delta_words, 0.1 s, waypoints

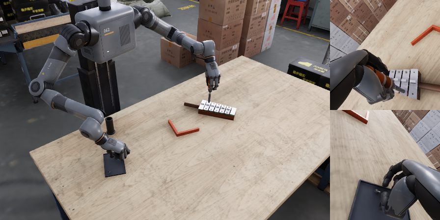R -224 971 937, 2 100 1, 100 -2 -10, 3, tips 17 33 107, 25 60 109, 6 44 75, -13 40 66. L 255 836 1369, 0 100 2, -32 -2 95, 32, tips 16 -22 124, 26 -70 124, 6 -70 124, -13 -41 62. Base. Camera 991, 0 59 81, 100 1 0

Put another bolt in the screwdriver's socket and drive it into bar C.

R right 0 cw 1 close 1t500500501i500499500m500500500r500500500 L right 3 down 2 tipnear 1 close 1t500499500i500499501m500500500r500501505 B500500500
